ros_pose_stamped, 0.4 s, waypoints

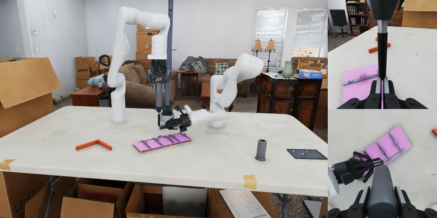R 393 3 316, -1 -1 -100, 2 -100 1, 37. L 385 25 93, 25 -94 -24, -97 -26 1, 2. Camera 1583 190 542, -95 -13 -28, -13 99 0
right_pose: {position: {x: 0.3930, y: 0.0030, z: 0.3159}, orientation: {x: 1.000, y: 0.009, z: -0.004, w: 0.004}}
right_gripper: {position: 0.0371}
left_pose: {position: {x: 0.3849, y: 0.0253, z: 0.0929}, orientation: {x: 0.628, y: -0.477, z: 0.486, w: 0.377}}
left_gripper: {position: 0.0018}

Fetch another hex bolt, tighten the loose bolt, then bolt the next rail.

right_pose: {position: {x: 0.3921, y: 0.0023, z: 0.3170}, orientation: {x: 1.000, y: 0.008, z: 0.000, w: 0.004}}
right_gripper: {position: 0.0000}
left_pose: {position: {x: 0.3848, y: 0.0252, z: 0.0927}, orientation: {x: 0.630, y: -0.479, z: 0.482, w: 0.375}}
left_gripper: {position: 0.0066}
